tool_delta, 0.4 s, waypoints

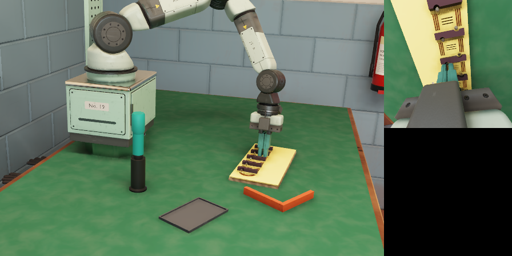R 243 520 1394, -4 99 -14, -94 1 34, 5. Camera 552, 1 31 95, 100 -4 0

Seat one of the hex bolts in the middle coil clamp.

R501500500501499500502
